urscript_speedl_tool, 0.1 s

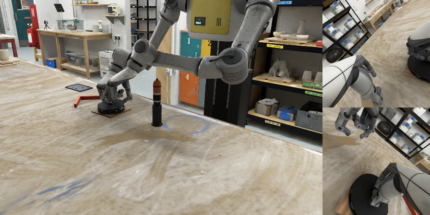R -242 417 1167, 1 100 2, -63 2 -77, 0, tips 18 39 122, 19 59 124, 7 49 68, -11 46 60. L -170 355 1007, 0 100 0, 92 0 38, 19, tips 16 -26 122, 17 -75 123, 7 -47 80, -11 -43 72. Base. Camera 457, 0 35 94, 100 -1 0

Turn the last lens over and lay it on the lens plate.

speedl(in_tool([-0.002, 0.008, 0.009, 0.04, 0.00, 0.08]), a=5) # right
rq_move(255) # right
set_thumb([0.000, 0.000, 0.000]) # right
set_index([0.000, 0.000, 0.000]) # right
set_middle([0.000, 0.000, 0.000]) # right
set_ring([0.000, 0.000, 0.000]) # right
speedl(in_tool([0.000, 0.000, 0.000, 0.00, 0.00, 0.00]), a=5) # left
rq_move(210) # left
set_thumb([0.000, 0.000, 0.000]) # left
set_index([0.000, 0.000, 0.000]) # left
set_middle([0.000, 0.000, 0.000]) # left
set_ring([0.000, 0.000, 0.000]) # left
set_base([0.000, 0.000, 0.00])
